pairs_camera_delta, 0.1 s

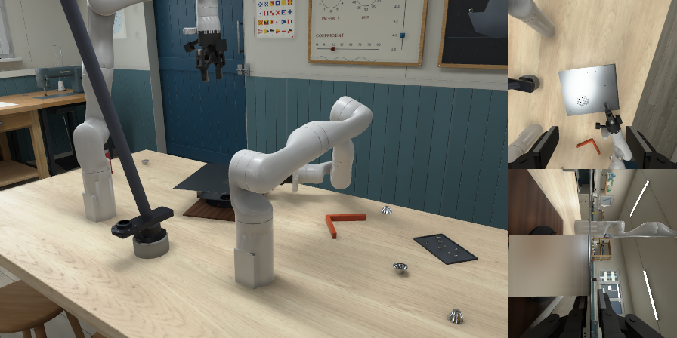R 0 13 1538, -100 -2 9, -1 -95 -31, 14. L -138 -307 1415, 5 95 30, 43 -29 86, 85. Camera 599, -2 -95 -31

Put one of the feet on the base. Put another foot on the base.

R: position x=+1 y=+0 z=+0 | L: position x=+0 y=+1 z=+2 rotation rx=+0.0 ry=+0.5 rz=+0.2 grip=-3
